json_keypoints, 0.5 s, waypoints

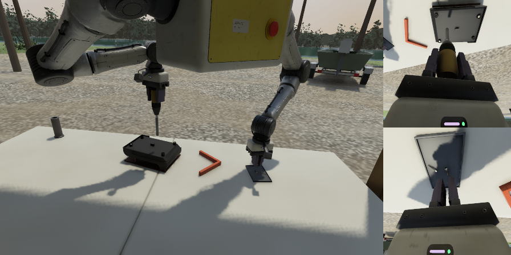R 9 -280 808, 0 -1 -100, 49 87 -1, 9. L 311 31 1064, -1 0 -100, 96 29 -1, 37. Base. Camera -399 413 1287, 72 -57 -40, -61 -79 3
{"right": {"points": [8.2, -279.1, 927.7, 1.5, -293.2, 807.8, 15.8, -267.5, 807.6]}, "left": {"points": [311.5, 31.0, 1183.5, 337.7, 39.3, 1063.3, 283.6, 22.7, 1063.7]}, "base": [0.0, 0.0, 0.000]}

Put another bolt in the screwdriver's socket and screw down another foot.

{"right": {"points": [10.5, -278.3, 918.2, 4.2, -292.7, 798.3, 17.9, -266.4, 798.1]}, "left": {"points": [311.7, 30.8, 1184.4, 333.1, 37.7, 1064.2, 288.5, 24.0, 1064.6]}, "base": [0.0, 0.1, 0.000]}
